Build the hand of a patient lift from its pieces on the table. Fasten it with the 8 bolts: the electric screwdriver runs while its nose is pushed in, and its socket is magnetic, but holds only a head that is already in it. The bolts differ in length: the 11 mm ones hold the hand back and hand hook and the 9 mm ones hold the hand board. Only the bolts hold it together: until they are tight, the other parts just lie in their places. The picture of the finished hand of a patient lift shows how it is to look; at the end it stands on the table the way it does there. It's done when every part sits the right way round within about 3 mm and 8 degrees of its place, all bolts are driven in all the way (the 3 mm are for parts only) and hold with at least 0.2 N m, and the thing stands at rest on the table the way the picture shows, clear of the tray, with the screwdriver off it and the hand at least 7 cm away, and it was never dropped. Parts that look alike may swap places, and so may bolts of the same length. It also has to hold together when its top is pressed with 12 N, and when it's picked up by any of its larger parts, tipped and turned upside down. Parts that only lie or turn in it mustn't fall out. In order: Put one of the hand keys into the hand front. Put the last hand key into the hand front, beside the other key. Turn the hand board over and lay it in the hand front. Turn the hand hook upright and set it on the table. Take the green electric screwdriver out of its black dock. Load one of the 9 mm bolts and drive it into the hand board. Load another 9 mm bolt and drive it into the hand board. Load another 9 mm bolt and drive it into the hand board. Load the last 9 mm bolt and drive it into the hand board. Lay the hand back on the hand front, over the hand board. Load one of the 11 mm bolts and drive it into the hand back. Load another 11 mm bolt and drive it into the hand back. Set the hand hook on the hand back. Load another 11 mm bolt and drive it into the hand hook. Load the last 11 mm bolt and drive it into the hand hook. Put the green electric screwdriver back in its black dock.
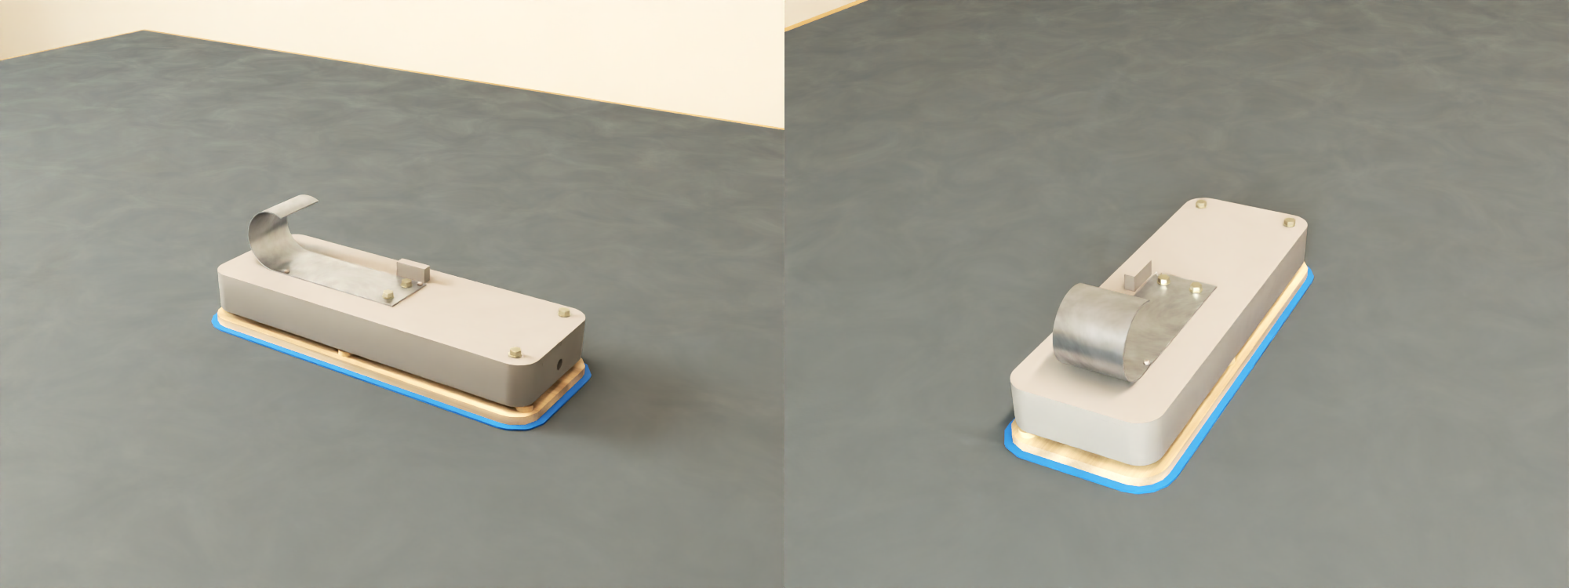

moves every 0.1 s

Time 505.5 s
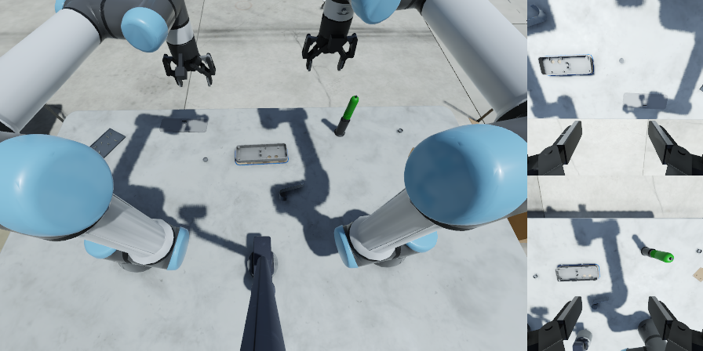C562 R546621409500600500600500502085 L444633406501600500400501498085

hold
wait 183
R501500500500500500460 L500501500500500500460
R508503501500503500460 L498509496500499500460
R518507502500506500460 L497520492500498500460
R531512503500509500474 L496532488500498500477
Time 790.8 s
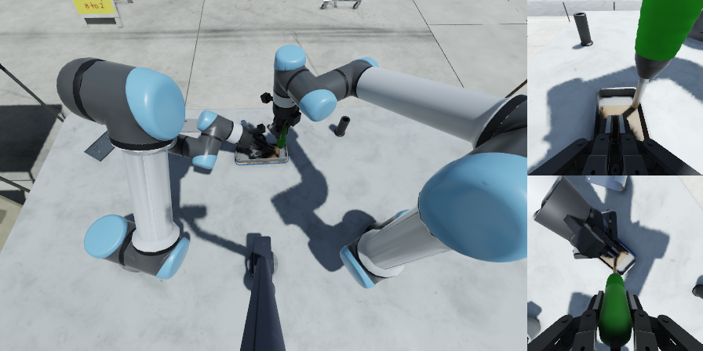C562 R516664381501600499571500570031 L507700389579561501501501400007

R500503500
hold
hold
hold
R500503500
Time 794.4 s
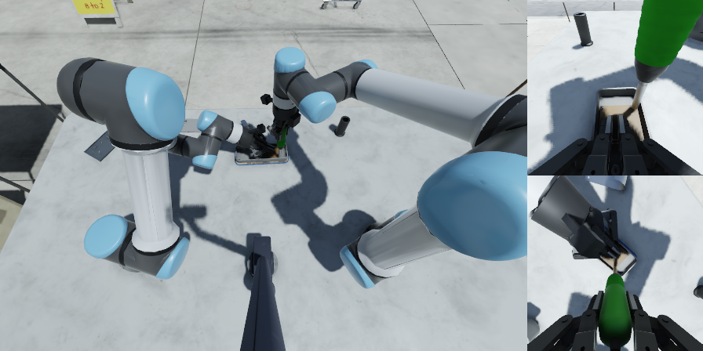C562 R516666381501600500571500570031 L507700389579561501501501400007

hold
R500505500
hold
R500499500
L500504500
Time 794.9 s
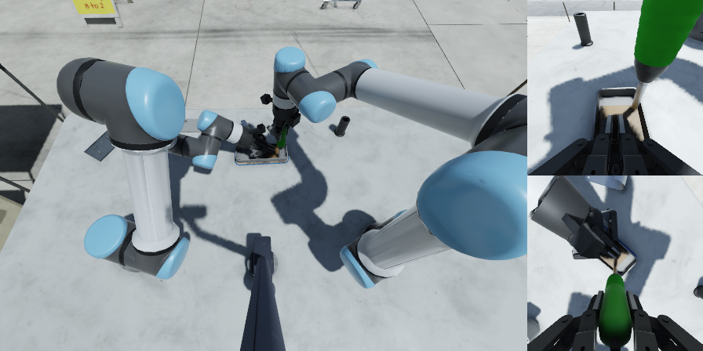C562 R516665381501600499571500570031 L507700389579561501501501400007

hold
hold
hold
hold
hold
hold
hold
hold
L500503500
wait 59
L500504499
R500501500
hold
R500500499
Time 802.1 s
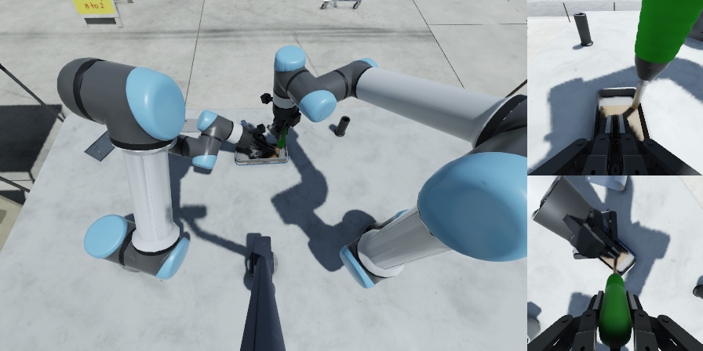C562 R516665381501600499571500570031 L507700389579561501501501400007

R500498499
R499494500
R499489500 L499503499
R500482499 L500496500
R501478499 L499486500
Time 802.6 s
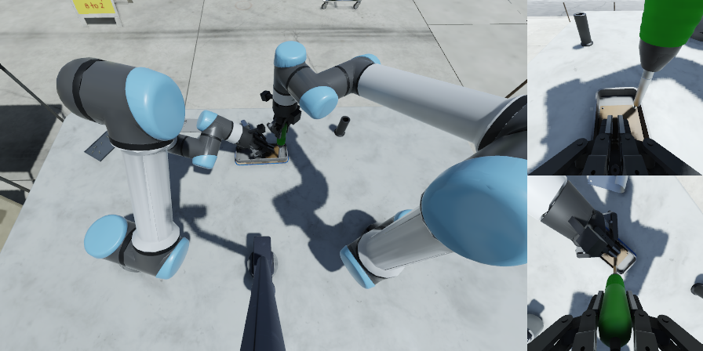C562 R516661381500600499571500570031 L507700389579561501501501400007

R500476500 L490479501499498502500
R500477502 L476480502498494503500
R500485502 L461488502497490505500
L450496500496487507500
R500499500 L446499500495486507500
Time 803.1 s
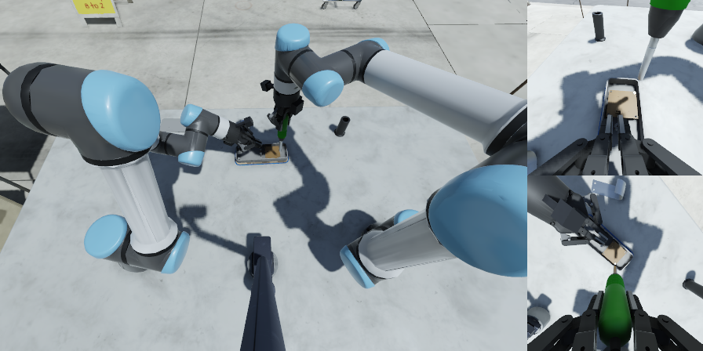C562 R516652381500600499571500570031 L491692389574567509515497401007

L446499501495485507500
L445499503495485508500
L444501504494485508500
L444502505494485507500
L444503506494486507500
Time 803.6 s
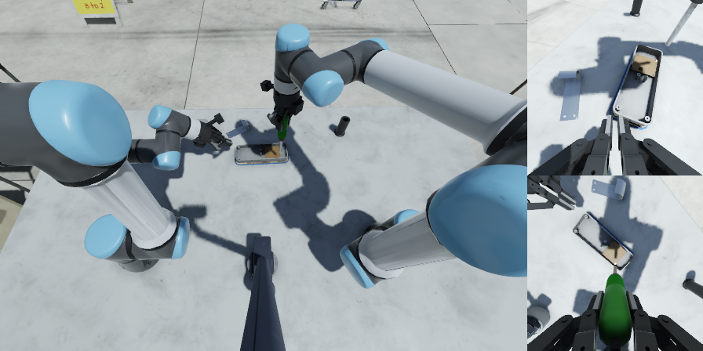C562 R516652381500600499571500570031 L464692391563575521540492409007

L445503505494486508500
L446503504493485508500
L447502504493485507500
L445501505494485507500
L445501505494485507500
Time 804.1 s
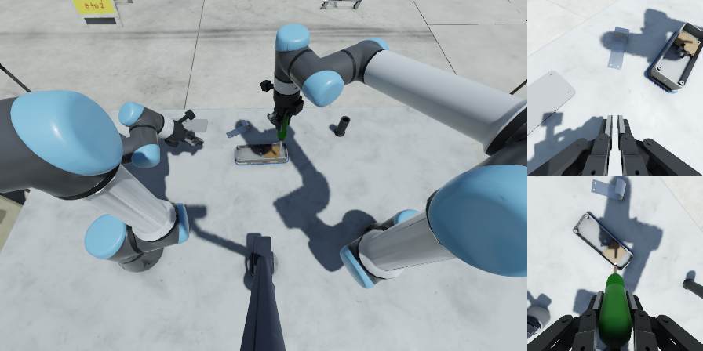C562 R516652381500600499571500570031 L431693393546585527566488426007

L445501504493485507500
L445500503493485507500
L447498503493485506500
L446498503493485506500
L444499504493485506500
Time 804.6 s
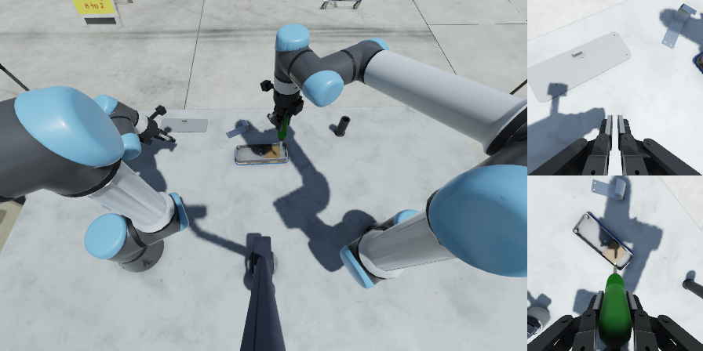C562 R516652381500600499571500570031 L406693395532591527583487446007

L444499504493485506500
L444499503492485506500
L444500502492486505500
L445501502493486505500
L445501502493485505500
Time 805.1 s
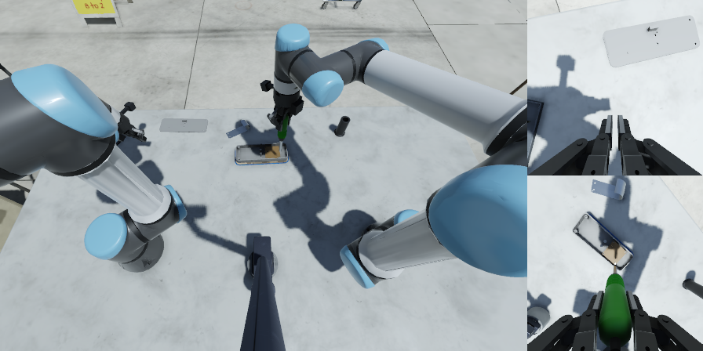C562 R516652381500600499571500570031 L373693396516597520596489475007

L445500502492485505500
L445500503492486505500
L445500504492486505500
L445500504493486504500
L447500504493486504500
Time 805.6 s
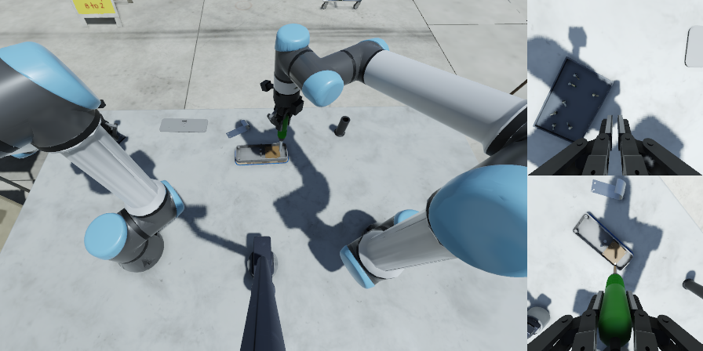C562 R516652381500600499571500570031 L346693398506599510600494500007

L451504502493487504500
L458509500494489503500
L470514499496493502500
L486515500498497502500
L496511500
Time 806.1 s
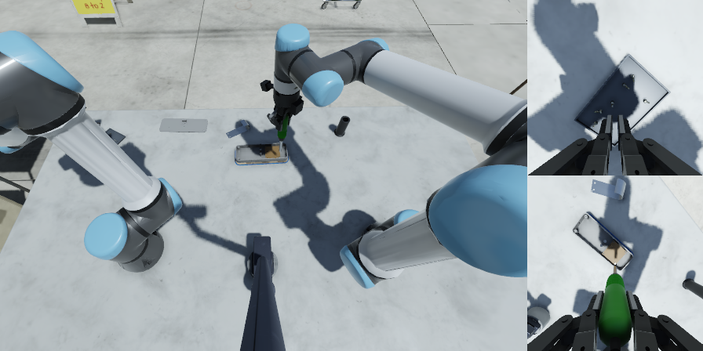C562 R516652381500600499571500570031 L325697398501600500598499519007

L499505501
hold
L500500500
hold
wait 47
L500501500
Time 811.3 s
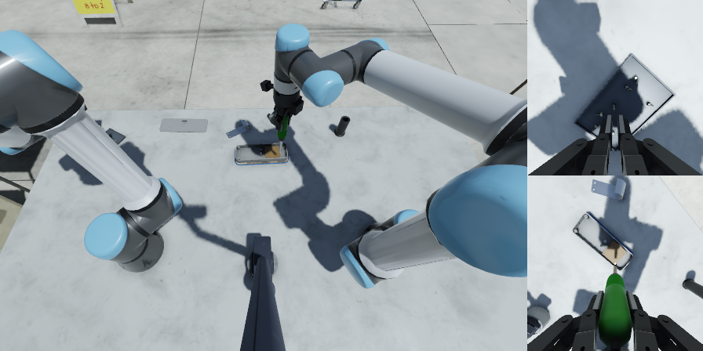C562 R516652381500600499571500570031 L324699398500600500598500519007

L499506500500498500500
L499510500500497500500
L499509500
L500506500
L500503500
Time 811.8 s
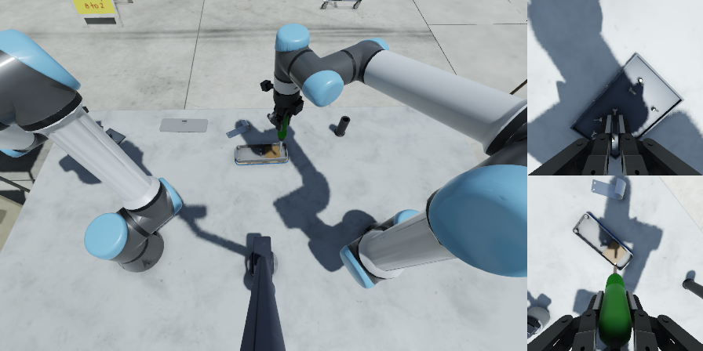C562 R516652381500600499571500570031 L324703398500600500598500522007

hold
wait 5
L500501500
L500503500
L500504500
hold
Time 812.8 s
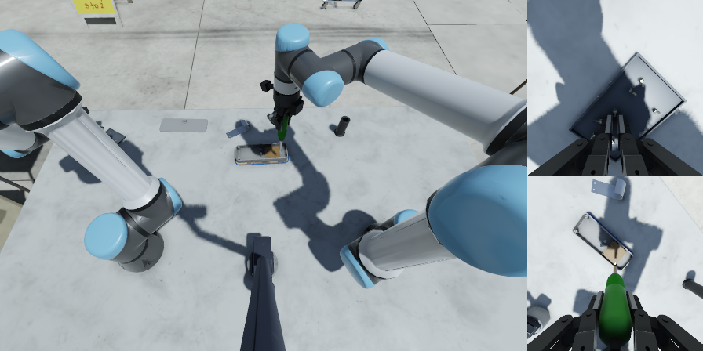C562 R516652381500600499571500570031 L324704398500600500598500522007

L500502500
L500502500
L500502500
hold
L500502500
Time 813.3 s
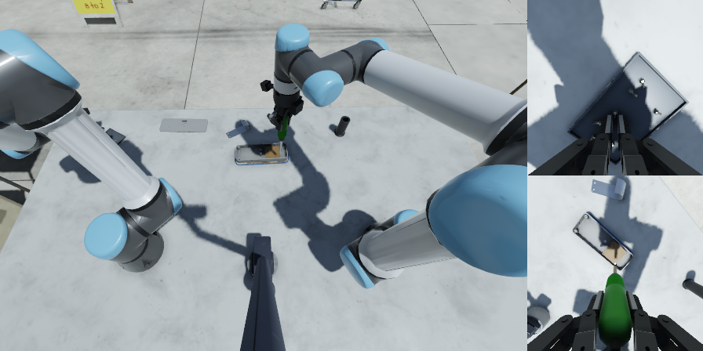C562 R516652381500600499571500570031 L324705398500600500598500522007

L500502500
L500502500
L500502500
L500500500
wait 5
L500500500500500500495
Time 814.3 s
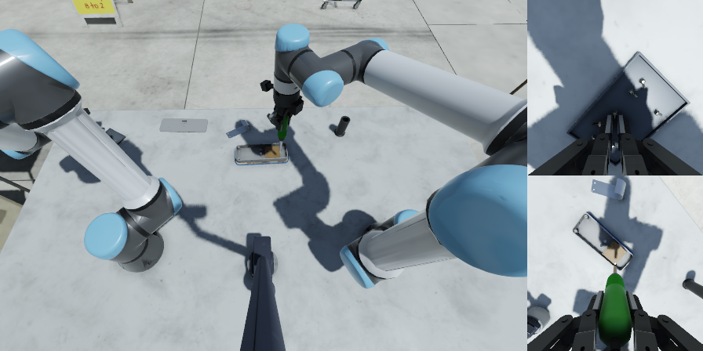C562 R516652381500600499571500570031 L324705398500600500598500522007

hold
L500500500500499500494
hold
hold
hold
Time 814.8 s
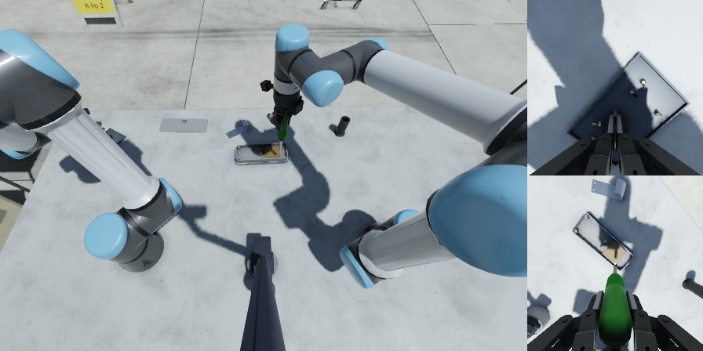C562 R516652381500600499571500570031 L324705398500600500597500523002

hold
hold
hold
hold
hold
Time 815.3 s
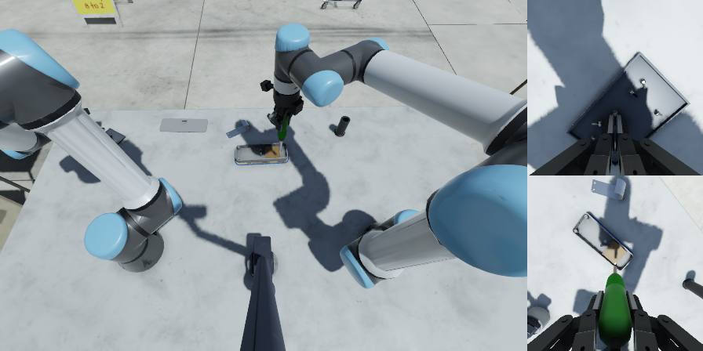C562 R516652381500600499571500570031 L324705398500600500597500523002

hold
hold
hold
hold
hold
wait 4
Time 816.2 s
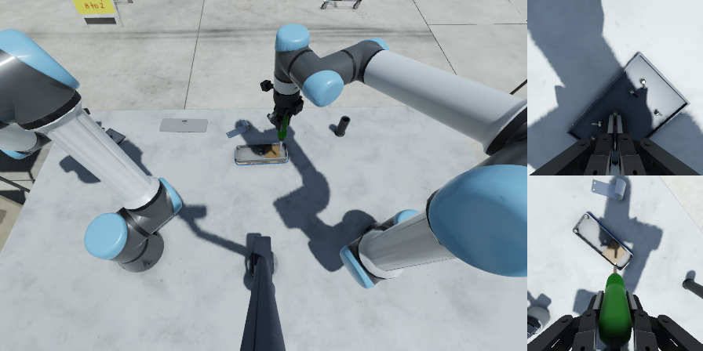C562 R516652381500600499571500570031 L324705398500600500597500523002

hold
hold
hold
hold
hold
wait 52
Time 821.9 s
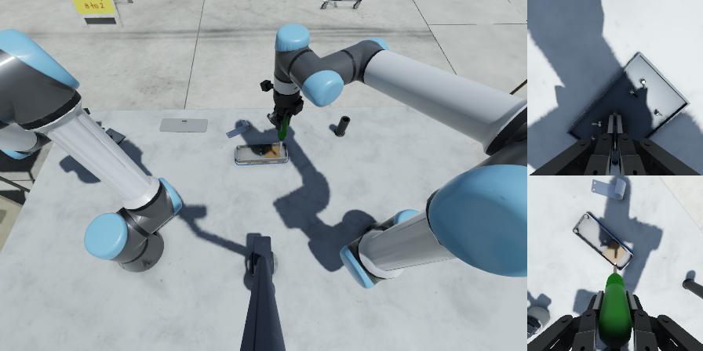C562 R516652381500600499571500570031 L324705398500600500597500523002

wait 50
R496498500500501500500 L500496500
R487494501500503500500 L499487500
R476490503500505500500 L502478500500503498500
R465486506500507500500 L511471499500507495500
R456483508500509500500 L524474498501513490500
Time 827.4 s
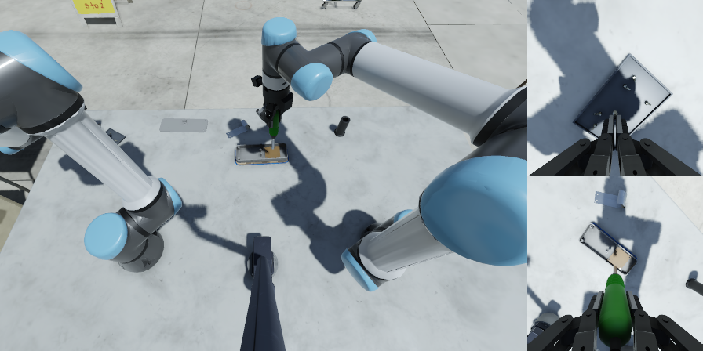C562 R508649382501600499575500566031 L325699398502600500598498520002

R452481510500510501500 L538483498504522484500
R450480511500510501500 L549491498506527480500
R450478510500510501500 L554492497507528479500
R452478509500510501500 L554490497509527478500
R452479508500510501500 L554488499511526478500
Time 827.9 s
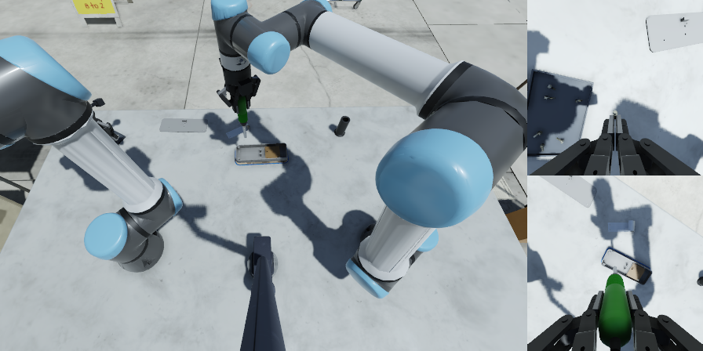C562 R479637388501600500587500549031 L351690397535594503590467470002

R451480508500510500500 L555487499513525478500
R452480508500509500500 L554487497514523479500
R451480508500510501500 L555487496516520479500
R450481507500510501500 L555488497517518479500
R452481507500509501500 L555489497518516480500
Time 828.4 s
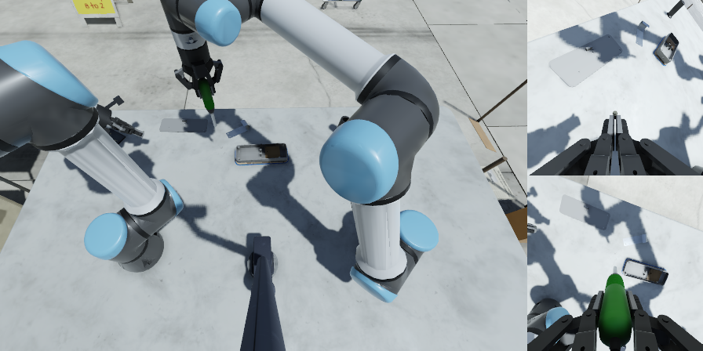C562 R452626392501600500595499532031 L380683396567574505554456429002

R455482507500509500500 L556489496519515480500
R464489506500508500500 L555489496520512481500
R478503503 L555492497520509482500
R490508502500502501500 L555494498521507483500
R497505501 L555493497522505484500
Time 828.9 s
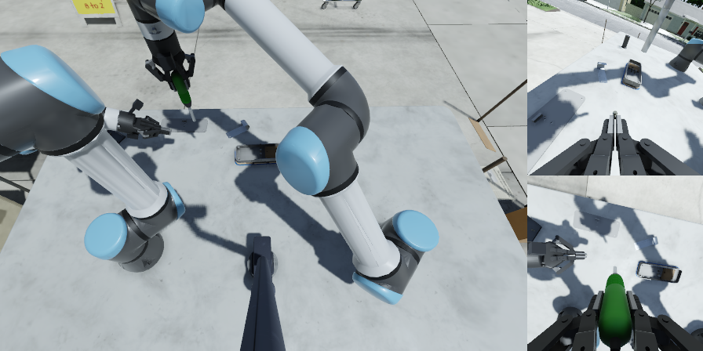C562 R437624394501600500598499521031 L410678394588546511525474407002

R500500500 L553491497521502486500
L549489497519500488500
L538487497516499491500
L521485498510499495500
L510487498504500497500
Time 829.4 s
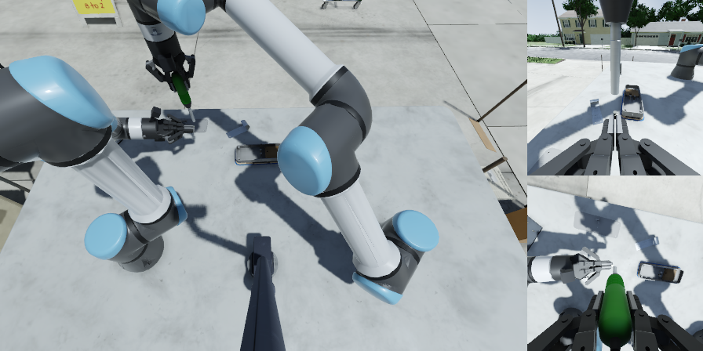C562 R437624394500600500598500521031 L432672393595525521521500402002

L503493499
hold
hold
hold
hold
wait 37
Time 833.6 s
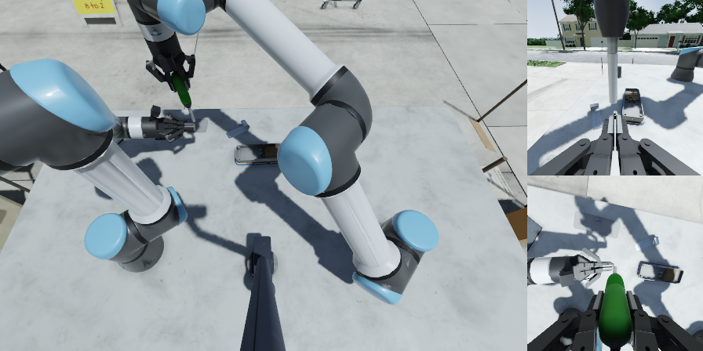C562 R437624394500600500598500521031 L433670392595523520521500402002

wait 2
R499501500
R497505499
R497508498
R498507498 L500499500
R499503499
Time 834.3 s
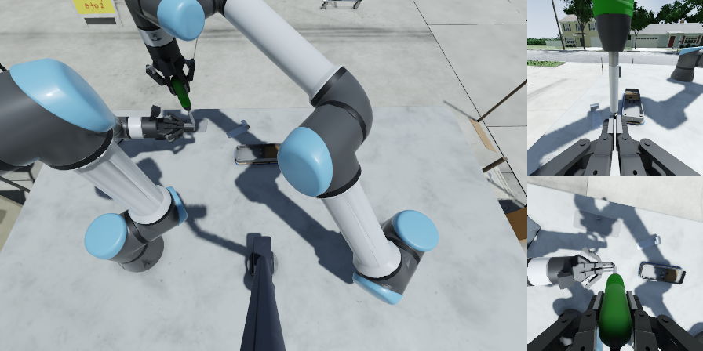C562 R436627393500600500598500521031 L433670392595523520521500402002

hold
hold
R500500500
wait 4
R500500499
R499501498
hold
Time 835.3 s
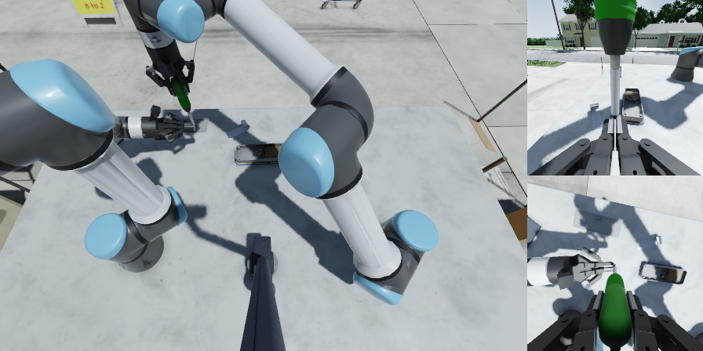C562 R435627393500600500598500521031 L433670392595524520521500402002

R500500498
R501500499
R502500500
hold
R501500501
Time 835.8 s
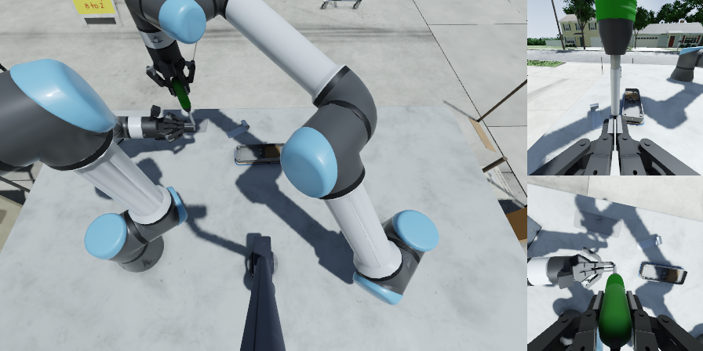C562 R436627393500600500598500521031 L433670392595524520521500402002

hold
R500500501
R499500500
R498500499
hold
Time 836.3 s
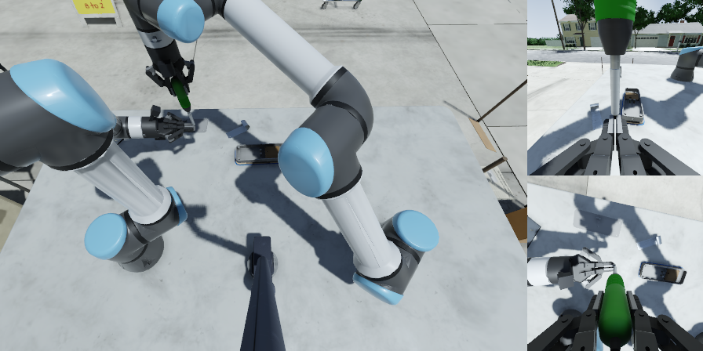C562 R435627393500600500598499521031 L432670392595524520521500402002

R499500498
hold
R500500499
R500500500
hold
hold
